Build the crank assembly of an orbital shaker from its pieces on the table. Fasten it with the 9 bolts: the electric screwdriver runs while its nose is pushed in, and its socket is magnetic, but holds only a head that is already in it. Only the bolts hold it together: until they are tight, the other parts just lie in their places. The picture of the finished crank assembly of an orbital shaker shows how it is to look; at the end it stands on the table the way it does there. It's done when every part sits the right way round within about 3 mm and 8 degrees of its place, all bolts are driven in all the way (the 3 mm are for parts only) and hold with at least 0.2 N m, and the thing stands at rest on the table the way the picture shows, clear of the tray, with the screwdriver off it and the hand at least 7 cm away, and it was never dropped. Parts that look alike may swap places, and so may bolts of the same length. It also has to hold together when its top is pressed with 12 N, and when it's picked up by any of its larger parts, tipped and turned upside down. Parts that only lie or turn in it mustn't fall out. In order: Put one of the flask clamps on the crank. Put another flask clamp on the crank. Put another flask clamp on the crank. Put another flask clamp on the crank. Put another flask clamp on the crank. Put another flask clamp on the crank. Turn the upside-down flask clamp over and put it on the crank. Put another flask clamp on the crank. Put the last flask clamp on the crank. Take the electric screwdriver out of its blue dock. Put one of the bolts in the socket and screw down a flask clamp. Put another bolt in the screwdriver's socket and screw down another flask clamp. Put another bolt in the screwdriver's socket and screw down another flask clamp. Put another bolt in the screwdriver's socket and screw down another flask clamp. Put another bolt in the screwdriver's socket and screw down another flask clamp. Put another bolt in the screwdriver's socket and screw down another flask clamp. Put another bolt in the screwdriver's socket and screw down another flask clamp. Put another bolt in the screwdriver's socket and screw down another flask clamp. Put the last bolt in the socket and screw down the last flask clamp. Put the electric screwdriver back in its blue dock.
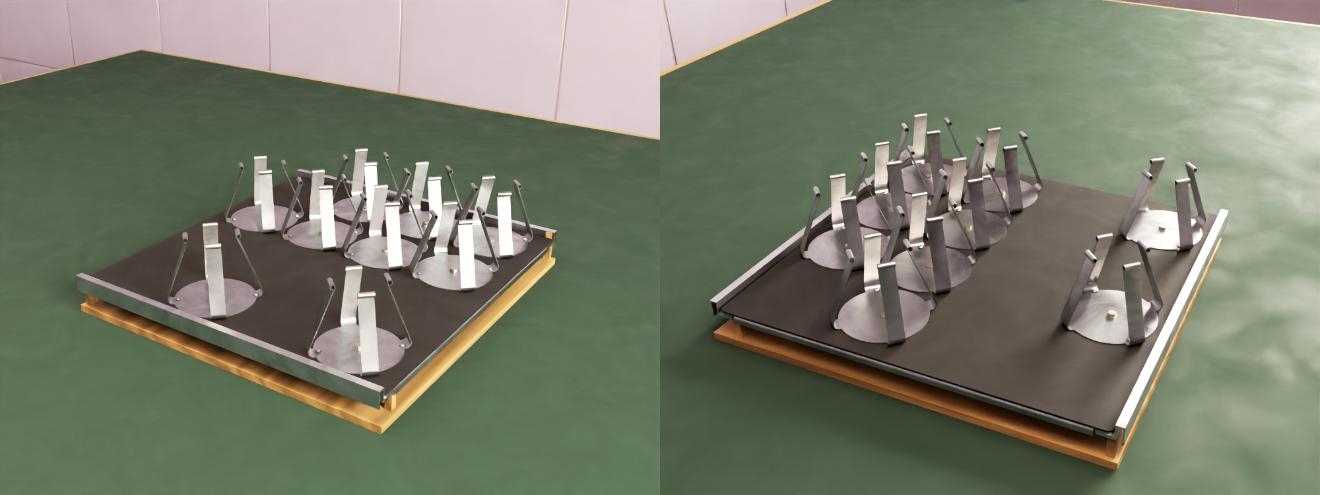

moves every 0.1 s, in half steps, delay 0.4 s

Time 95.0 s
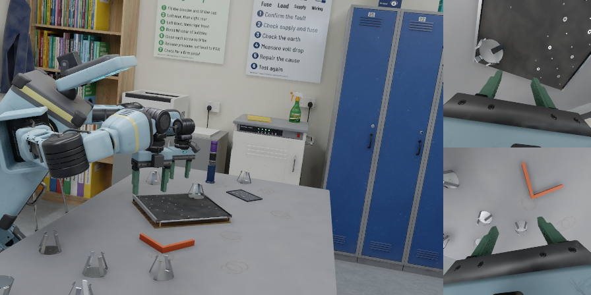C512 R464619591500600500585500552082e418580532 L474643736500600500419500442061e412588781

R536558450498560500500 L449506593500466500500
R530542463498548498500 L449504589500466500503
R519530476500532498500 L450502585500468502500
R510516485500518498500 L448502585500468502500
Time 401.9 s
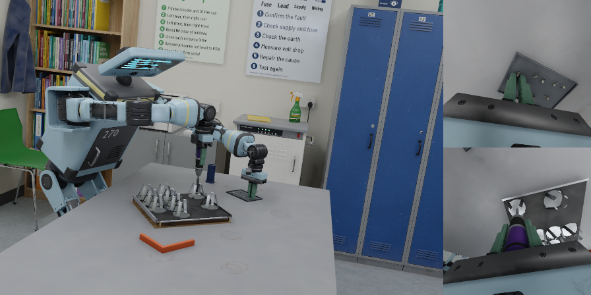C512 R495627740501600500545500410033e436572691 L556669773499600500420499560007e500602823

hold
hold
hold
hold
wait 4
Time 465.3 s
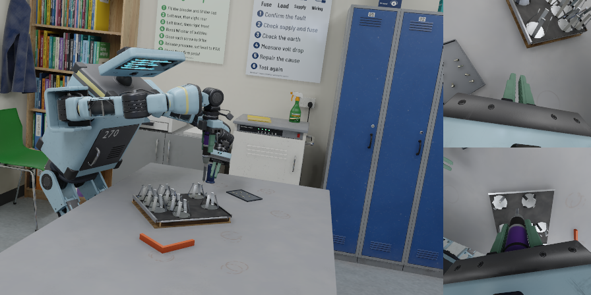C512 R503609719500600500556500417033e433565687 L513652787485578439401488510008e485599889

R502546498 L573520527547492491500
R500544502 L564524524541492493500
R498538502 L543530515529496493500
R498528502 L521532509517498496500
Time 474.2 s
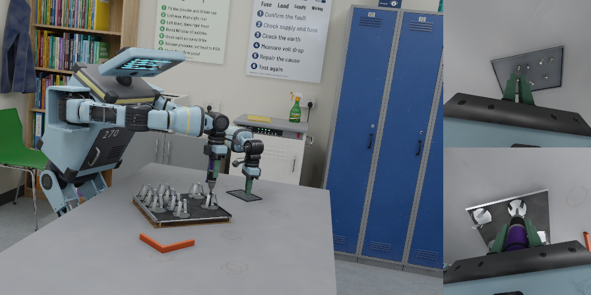C512 R510631710501600500544500410033e435577689 L552665777499600500474500597008e502598834

R502510502 L496514500
R502510502 L498512500
R502510500 L498508502
R502510500 L500506502
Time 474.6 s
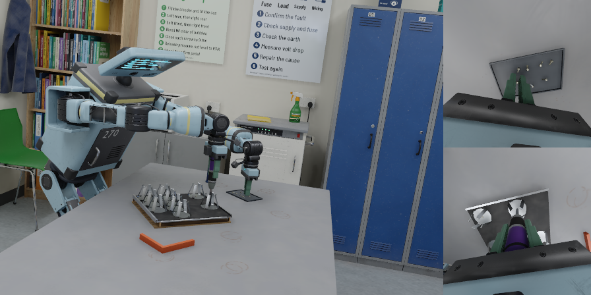C512 R510631710500600500544500410033e436577690 L551666777499600500474500597008e502599834

R502510500 L502506500
hold
hold
R500510500
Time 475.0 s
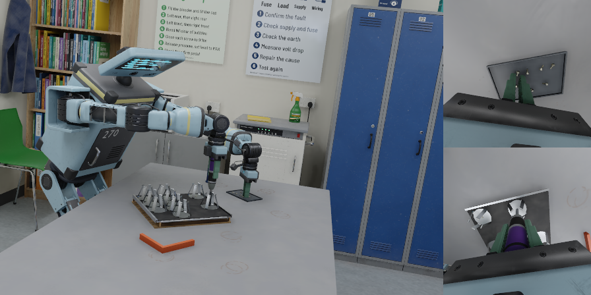C512 R510631710500600500544500410033e436578690 L550669777499600500473500596008e501600834

R498510498
hold
R498510498
hold
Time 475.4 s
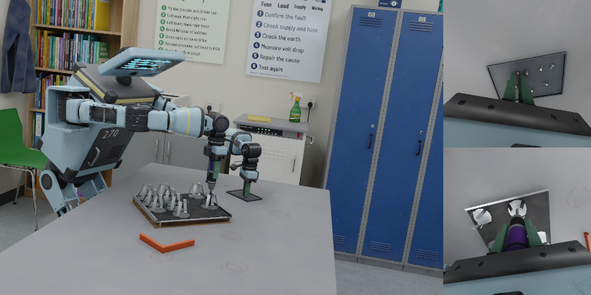C512 R510632710500600500544499410033e436578690 L550669777499600500473500596008e501601834

R500510498
hold
R500512498
R500512498
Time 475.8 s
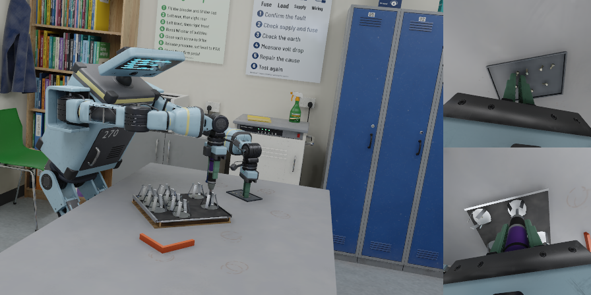C512 R510632710501600500544499410033e435578689 L550669777499600500473500596008e501601834

hold
R502514498
hold
R502514500
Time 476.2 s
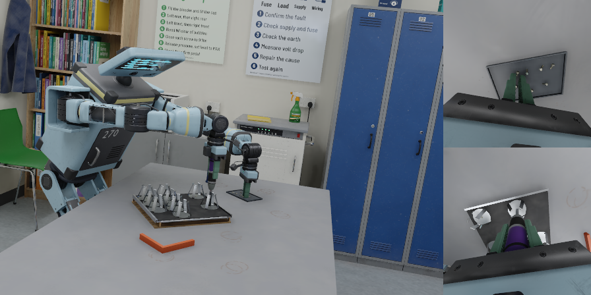C512 R510632710502600500544499410033e435578689 L550669777499600500473500596008e501601834

R502516500
hold
hold
R502514500
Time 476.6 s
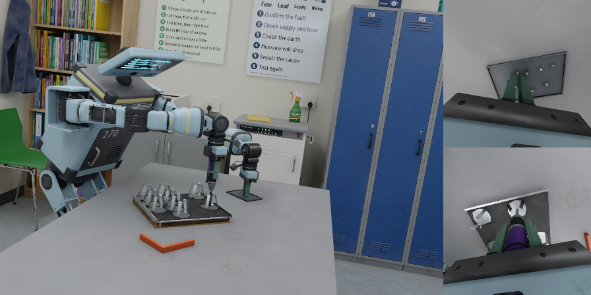C512 R510632710501600500545500410033e435578689 L550669777499600500473500596008e501601834

hold
hold
R500514500
hold
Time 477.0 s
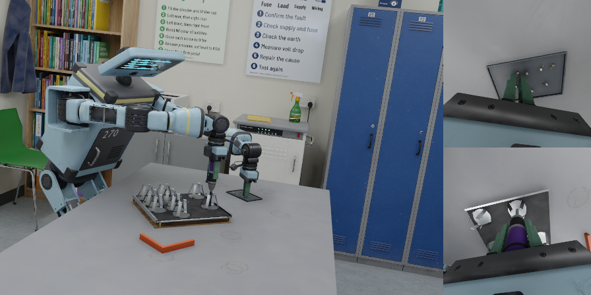C512 R510632710501600500545500410033e436578690 L550669777499600500473500596008e501601834

hold
hold
hold
hold
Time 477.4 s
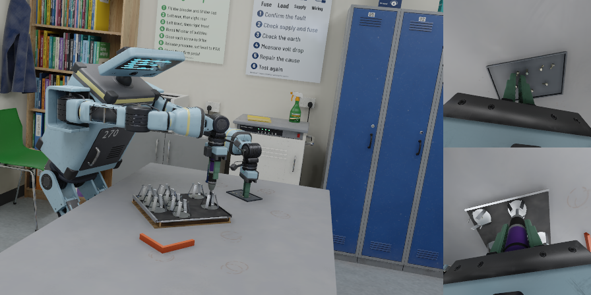C512 R510632710501600500544499410033e436578690 L550669777499600500473500596008e501601834

R500512498
hold
hold
hold
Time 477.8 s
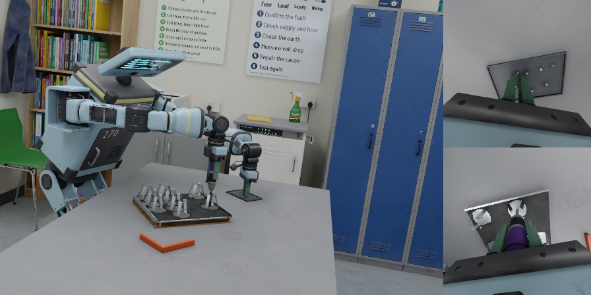C512 R510632710501600500544499410033e436578690 L550669777499600500473500596008e501601834

hold
hold
hold
hold
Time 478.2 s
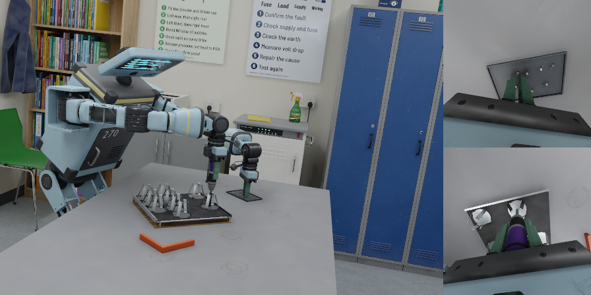C512 R510632710501600500545500410033e436578689 L550669777499600500473500596008e501601834

hold
hold
hold
hold
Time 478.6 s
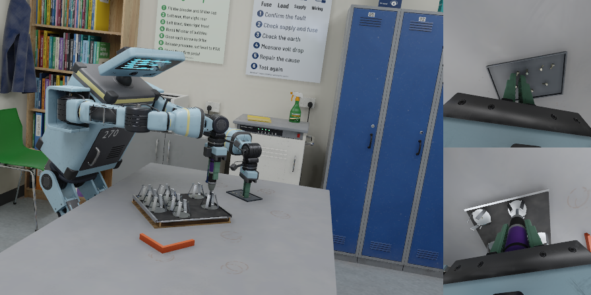C512 R510632710501600500545500410033e436578689 L550669777499600500473500596008e501601834

hold
hold
hold
hold
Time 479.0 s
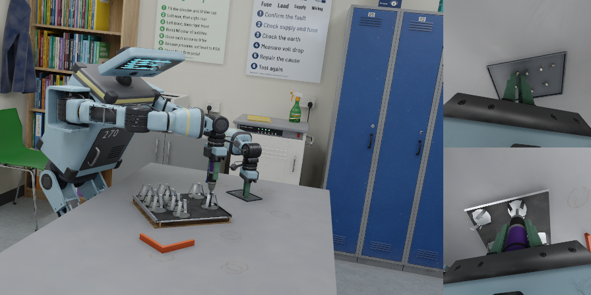C512 R510632710501600500545500410033e436578689 L550669777499600500473500596008e501601834

hold
hold
L500506498500500500492
hold
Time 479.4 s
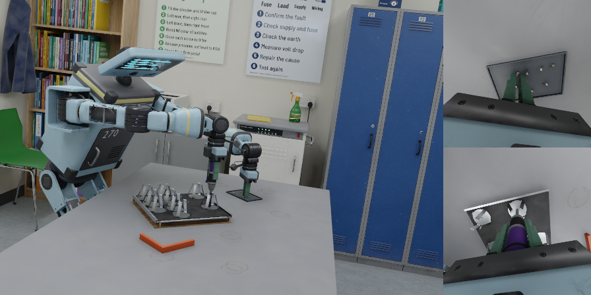C512 R510632710501600500544500410033e436578689 L550669777499600500473500596008e501601834

hold
hold
L500504502
L500500502
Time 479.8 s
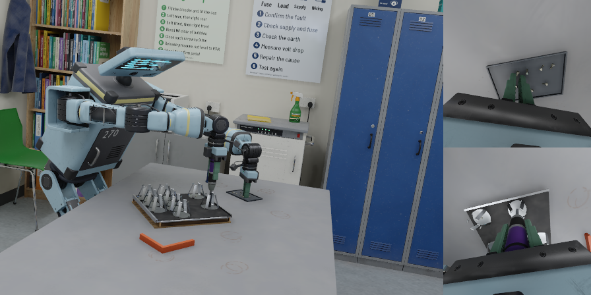C512 R510632710501600500545500410033e436578689 L550669777499600500473500596003e501601834

L498492502
L498480500
L496470500498498502500
L484466502490492503500
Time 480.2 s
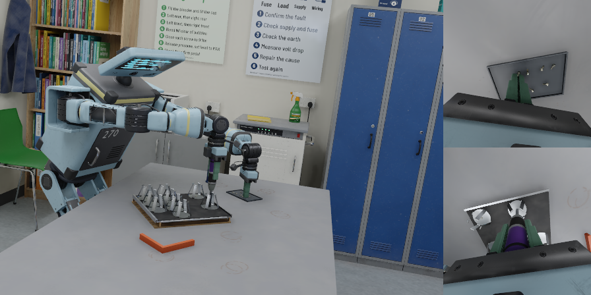C512 R510633710501600500545500410033e436578689 L550669777500600500473500596002e501601834

L471470505481486506500
L453478507473480511500
L439484505464476514500
L429482508460474517500
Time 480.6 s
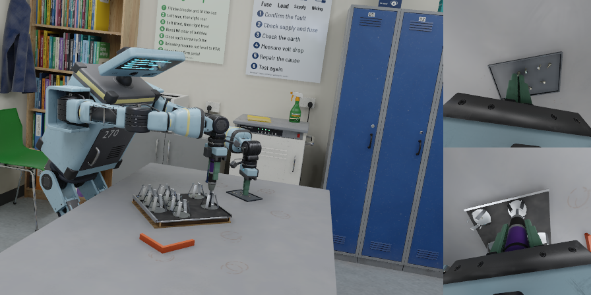C512 R510633710501600500545500410033e436578689 L550666777499600500472500596002e502599836

L425478507459472519500e470508603
L426476510459472523500
L428478512459474525500
L430480514459476527500
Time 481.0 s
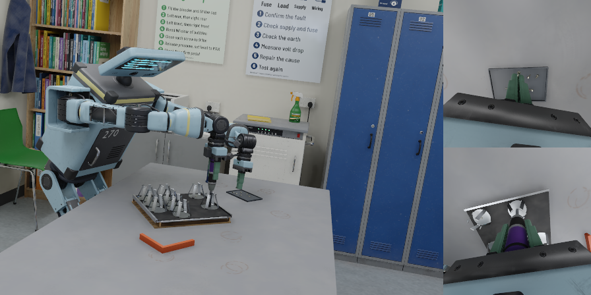C512 R510633710501600500545500410033e436578689 L542660778495599484461513591002e501600853

L428480514460476530500
L426480514460478532500
L424480515460480532500
L428480516462482534500
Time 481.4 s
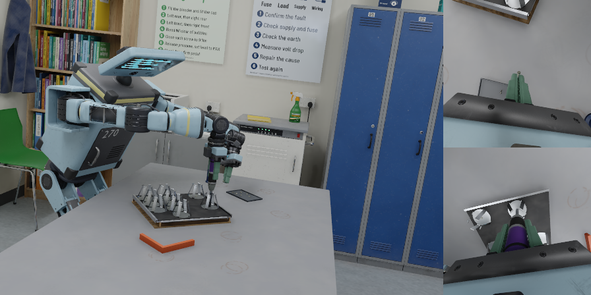C512 R510633710501600500545500410033e436578689 L526655780488588454440531574002e493602874

L430478516462482536500
L430478514461484538500
L430478514461488538500
L430478516461492538500
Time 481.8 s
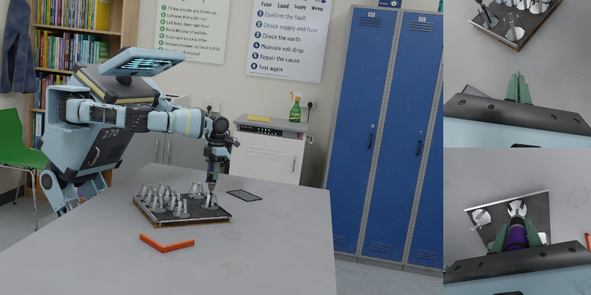C512 R510633710501600500545500410033e436578689 L508650784481564426420534550002e482602891

L434478516464492536500
L440480515468494535500e478496518
L448482514472498529500
L463484510480498520500
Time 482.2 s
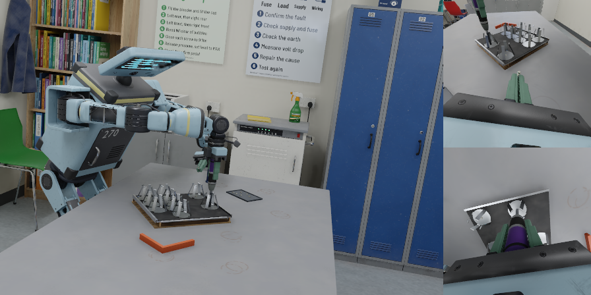C512 R510633710501600500545500410033e436578689 L492645787477535409408521532002e472600901

L477490505486500513500
L490494501
L498500500498500502500
hold
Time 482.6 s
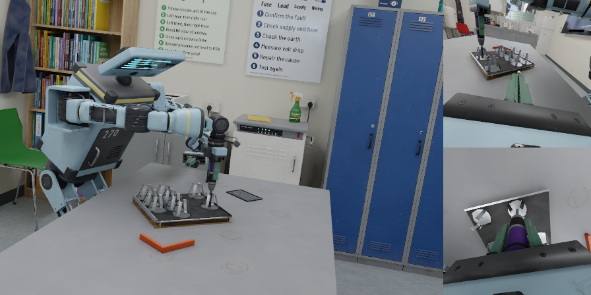C512 R510633710501600500545500410033e436578689 L479640791476507403403504524002e467600906

hold
hold
hold
hold
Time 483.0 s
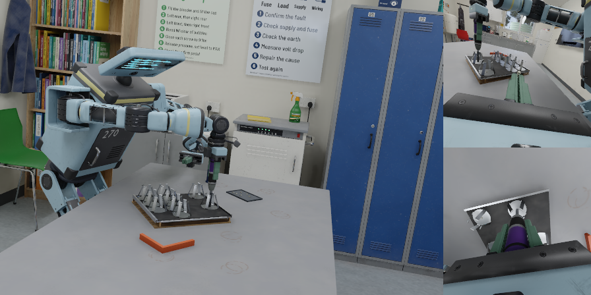C512 R510633710501600500545500410033e436578689 L476639791476499403403500524002e466600906

hold
L499500494
R500504498 L498500486
R500498498 L495502471
R500490498 L491500453
R500478498 L485498436
R500462498 L482498427
R500444500 L482500431
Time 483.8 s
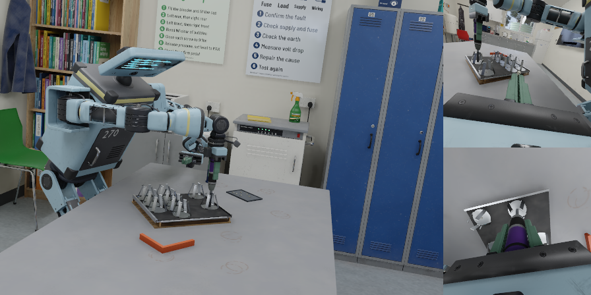C512 R510632710501600500545500410033e436578689 L476639790476499403403500524002e466601906

R500434504 L487502442
R495430511500502500500 L491502457
R485434522500506500500 L495502473
R474444537500512500500 L497500488
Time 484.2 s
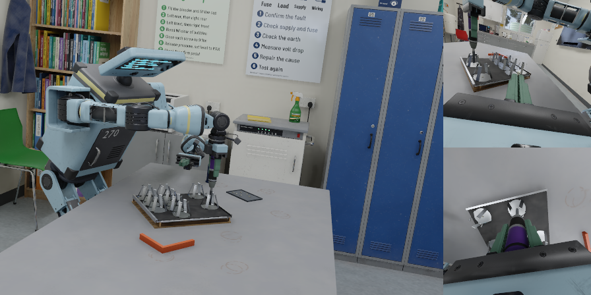C512 R510628710501600500544500410033e435576689 L473639777476499403403500524002e468612900

R461460556500520500500 L498500496
R452474569500524500500
R445482578502528500500
R442484582502530500500
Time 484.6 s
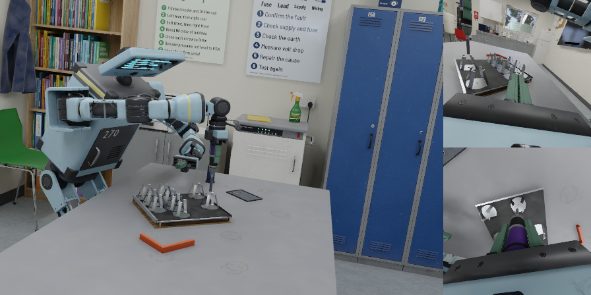C512 R509614712501600500543500410033e435569690 L471639767476499403403500524002e471618894

R440482582500530502500
R440480584500528502500
R442480586500528500500
R440480586502530500500
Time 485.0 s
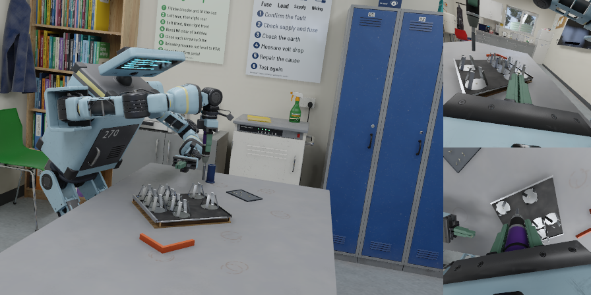C512 R501608724501600500529499404033e433565687 L470639767476499403403500524002e471619893

R440480584502530500500e505472527
R445480576500528500500
R452480569500526502500
R463484558502522502500
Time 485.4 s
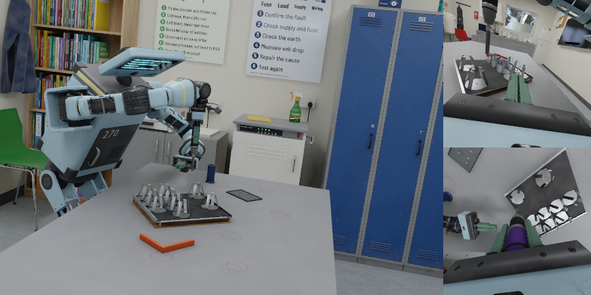C512 R486604744501600500505500400033e433561689 L470639767476499403403500524002e471619893

R473490541500514500500
R483494522500508500500
R493498509
hold
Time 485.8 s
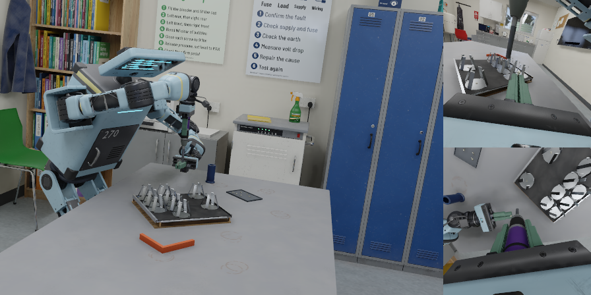C512 R474600761501600500484500401033e434556696 L470639767476499403403500524002e471619893

hold
hold
hold
hold
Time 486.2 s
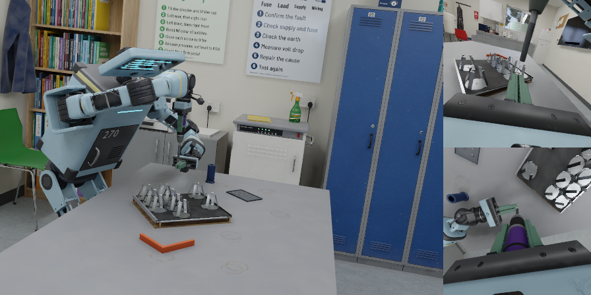C512 R470599767501600500476500403033e435554699 L470639767476499403403500524002e471619893

L500500500500500500509
hold
hold
L500500500500500500509
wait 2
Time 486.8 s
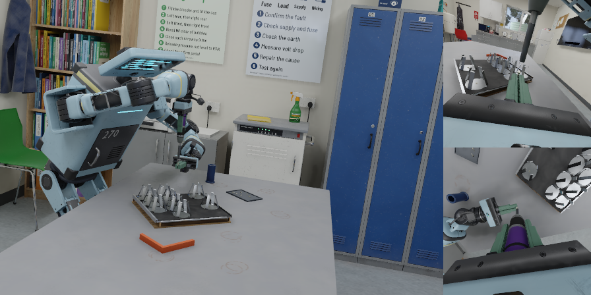C512 R471599767501600500477500403033e435554699 L470639767476499403403500524002e471619893

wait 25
R500504502
R500510504
R499514506
R499516506
R500512504
R500508502
R500506502
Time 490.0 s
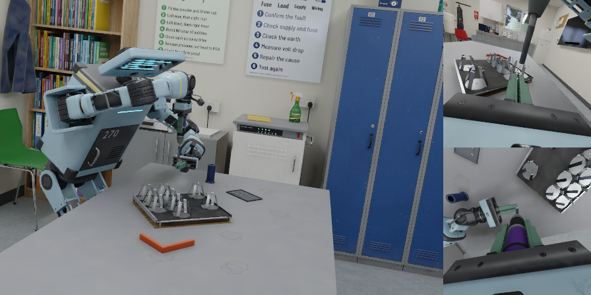C512 R471600767501600500477500403033e435554699 L470639767476499403403500524002e471619893

R500504502
R500504500
R498504500
R498506500 L498498500500500500509
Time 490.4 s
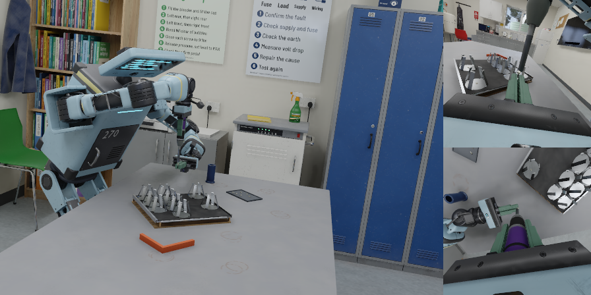C512 R471603768501600500477500403033e436556699 L471639767476499403403500524002e471619893

R500506500
hold
hold
hold
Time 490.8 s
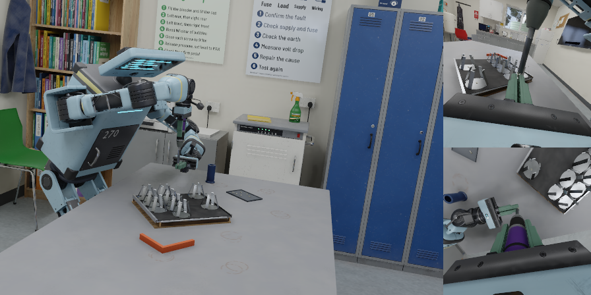C512 R471604768501600500477501403033e436556699 L471639767476500403403500524003e471619893

hold
L500498500
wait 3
L500498500498500500490
hold
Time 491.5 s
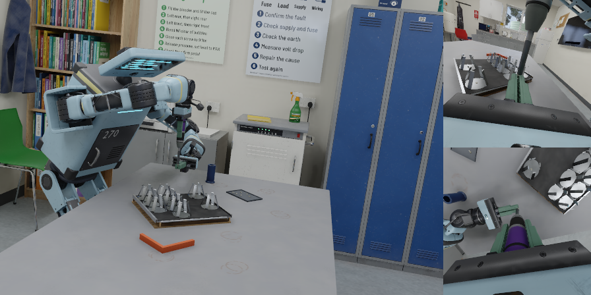C512 R471605768501600500477500403033e436557699 L470639767476500403403500524003e471619893

R500502498
R502502496500498500500
R505500495500496500500
R503500494500492500500
R501500494500490500500
R496502496500490500500
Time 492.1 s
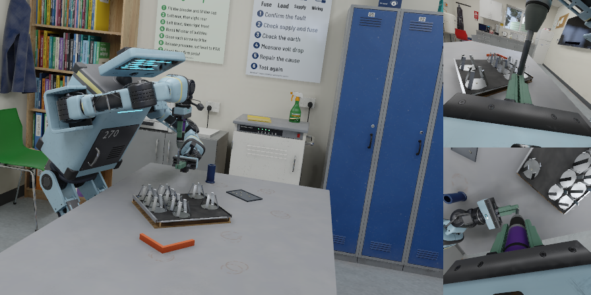C512 R471605768501600500477501403033e436557699 L470639767476499403403500524002e471619893

R496502500500492500500
R496500502498492500500
R498500504498490500500
R502500504500490500500
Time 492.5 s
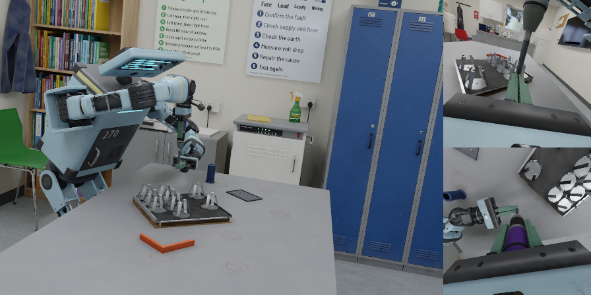C512 R471605767501600501482501402033e436557698 L470639767476499403403500524002e471619893

R504502502502492500500
R504502500502492500500
R504500498500490500500
R502500498500490500500
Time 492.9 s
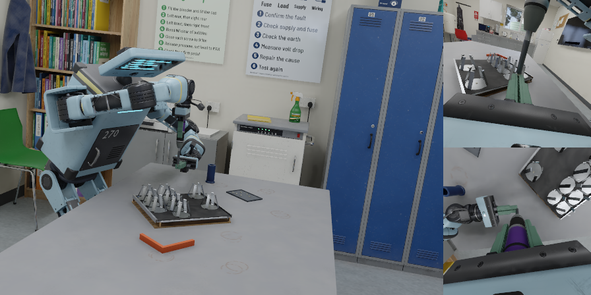C512 R471605767501600500488500401033e436557698 L470639767476499403403500524002e471619893

R500500498500492498500
R498502500500492498500
R498500502500490498500
R498500504500490500500
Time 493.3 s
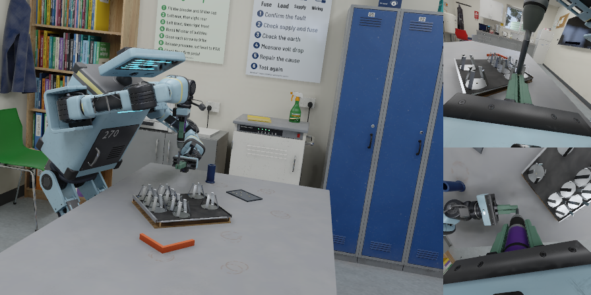C512 R471605767500600501495501400033e436558699 L471639767476499403403500524002e471619893

R500500504500492500500
R502502502500492500500
R504500500500490500500
R504500498500490498500
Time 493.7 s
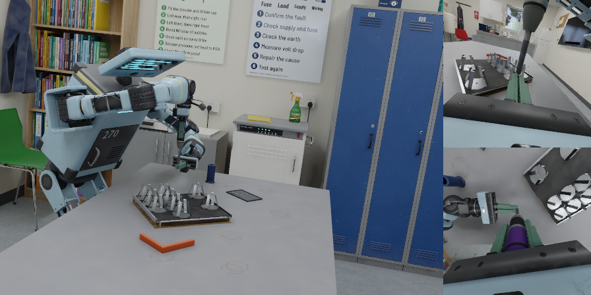C512 R471605767501600501502501400033e436559698 L470639767476499403403500524002e471619893

R502500498500490498500
R500500500500490498500
R500500502500482498500
R500500502500464498500
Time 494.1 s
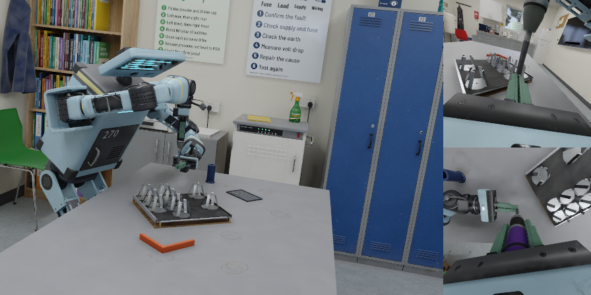C512 R471605768500600500509500400033e437559699 L470639767476499403403500524002e471619893

R500500502500446498500
R500500502500436498500
R500500502500430498500
R498500502500430498500
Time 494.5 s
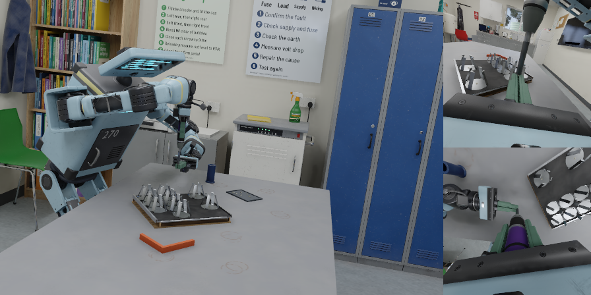C512 R471605768500600501519501402033e437560699 L470639767476499403403500524002e471619893

R498500502502430498500
R500500502502428500500
R500500502500432500500
R500500502500446498500
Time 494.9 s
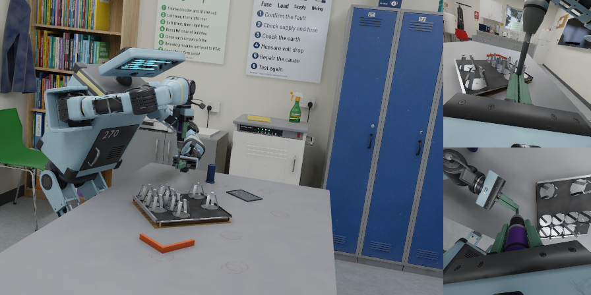C512 R471606768500600500560500420033e438562699 L470639767476499403403500524001e471619893

R500500500502464498500
R500500500502482500500
hold
hold
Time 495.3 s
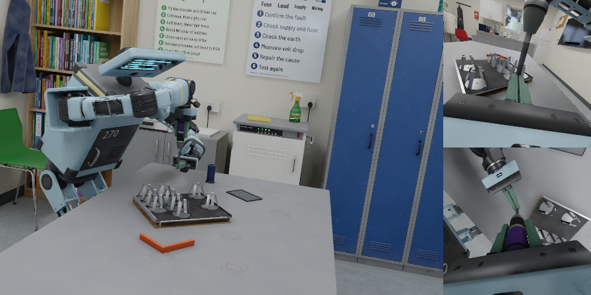C512 R471606768500600500592500460033e438564700 L470639767476499403403500524001e471619893

hold
hold
hold
L500500498500500500514
